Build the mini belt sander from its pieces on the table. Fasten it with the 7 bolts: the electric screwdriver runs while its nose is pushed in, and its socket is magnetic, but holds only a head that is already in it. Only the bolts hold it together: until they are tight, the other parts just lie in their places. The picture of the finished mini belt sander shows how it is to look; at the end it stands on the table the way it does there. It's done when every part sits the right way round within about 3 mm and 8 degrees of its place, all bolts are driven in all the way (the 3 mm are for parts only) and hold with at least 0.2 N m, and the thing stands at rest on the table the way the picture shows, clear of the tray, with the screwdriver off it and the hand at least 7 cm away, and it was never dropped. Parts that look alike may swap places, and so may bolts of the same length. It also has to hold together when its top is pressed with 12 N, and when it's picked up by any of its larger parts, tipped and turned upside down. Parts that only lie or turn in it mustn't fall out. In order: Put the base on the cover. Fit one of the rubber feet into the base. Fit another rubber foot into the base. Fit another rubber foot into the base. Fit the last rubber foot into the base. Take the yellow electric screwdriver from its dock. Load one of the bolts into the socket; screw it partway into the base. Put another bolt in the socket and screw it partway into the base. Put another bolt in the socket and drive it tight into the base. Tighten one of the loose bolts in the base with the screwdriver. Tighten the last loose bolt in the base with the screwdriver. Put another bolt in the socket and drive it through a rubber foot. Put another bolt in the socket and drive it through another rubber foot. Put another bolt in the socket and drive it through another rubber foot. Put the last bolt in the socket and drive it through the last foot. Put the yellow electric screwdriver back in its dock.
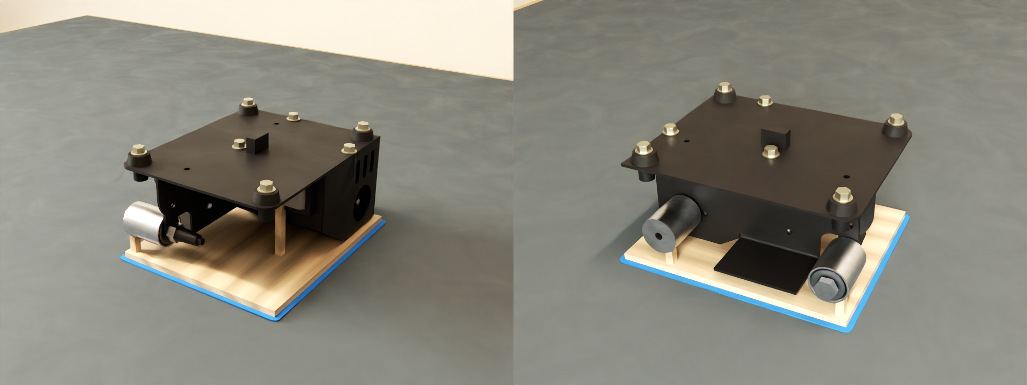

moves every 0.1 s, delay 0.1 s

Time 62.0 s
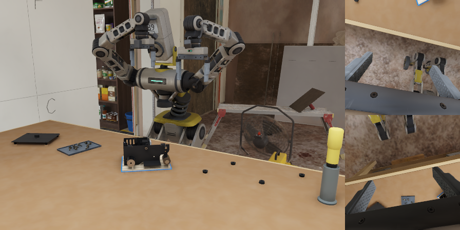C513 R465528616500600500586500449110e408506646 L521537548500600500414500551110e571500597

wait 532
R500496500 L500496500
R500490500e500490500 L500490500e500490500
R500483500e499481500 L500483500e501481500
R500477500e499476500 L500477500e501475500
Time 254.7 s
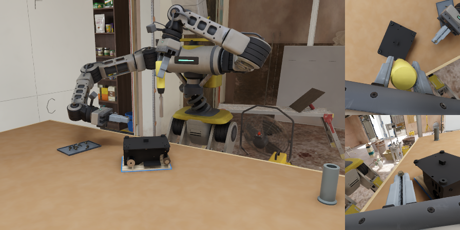C513 R458574535598513486485500401004e404535607 L486529513468594489466500594034e563507491

L458499528
L459498529
L460498528e460488519
L465500524
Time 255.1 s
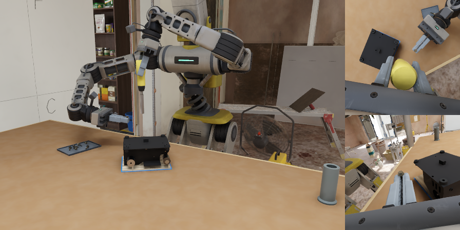C513 R458574535598513486485500401004e404535607 L467529525468594489466500594034e543503497

L472501519
L483505511
L492506505
L497504502
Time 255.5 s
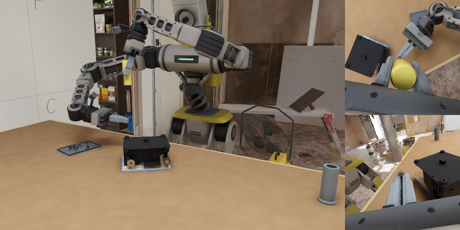C513 R458574535598512486486500401004e405535607 L455530534468594488466500594034e531501504

hold
hold
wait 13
L500500500
hold
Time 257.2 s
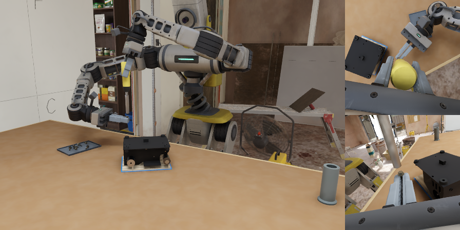C513 R458574535598513486485500401004e404535607 L454531534467594489466500594034e530501504

L500502499
L500505499
L500506499
L500506500
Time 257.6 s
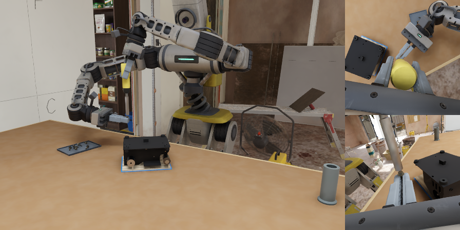C513 R458574535598513486485500401004e404535607 L454533534468594489467500594034e530502504

L500506500
R500499500 L500506500
L500507500
L500507500
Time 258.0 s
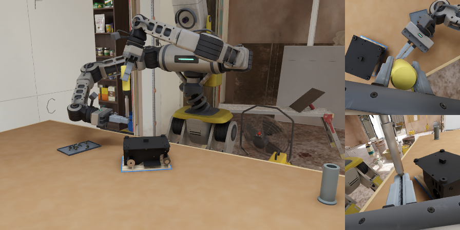C513 R458575535598513485485500401004e404535607 L454535534467594489467500594034e530504503

L500506500
hold
L500502500
L500500500
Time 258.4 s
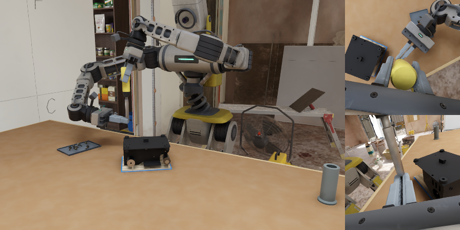C513 R458575535598513485485500401004e404535607 L454536534467594488466500594034e531504503

L500500501
L500501501
hold
hold
hold
